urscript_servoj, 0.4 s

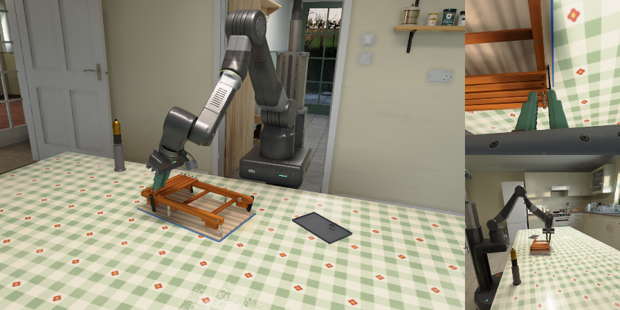R joints 10 52 80 -30 54 112, 581 -244 99, -11 -40 -91, 97 -23 -2, 13. Torso joints 432. Base. Camera 1383 274 504, -90 -32 -31, -34 94 3
servoj([0.1776, 0.9048, 1.3997, -0.5297, 0.9506, 1.9548])
rq_move(225)
set_torso([0.432])
set_base([0.000, 0.000, 0.0000])

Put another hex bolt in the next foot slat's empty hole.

servoj([0.0986, 0.8515, 1.4301, -0.5048, 1.0199, 1.7627])
set_base([0.000, 0.000, -0.0001])
